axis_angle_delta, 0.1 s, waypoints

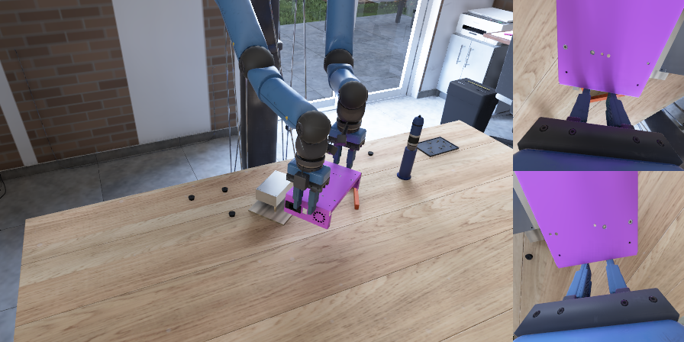R 678 -200 906, 2 -3 -100, 82 57 0, 30. L 535 4 899, -2 2 -100, -82 -57 0, 31. Base. Camera 1355 -606 1547, -77 31 -56, 37 93 0

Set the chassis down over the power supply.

right position: -0.5 0.8 -0.2; rotation: 0.84 0.54 0.01 1.8; gripper: 3.0
left position: 0.7 -0.9 0.5; rotation: -0.78 -0.63 0.02 1.9; gripper: 3.0
base: 0.0 -0.1 0.0
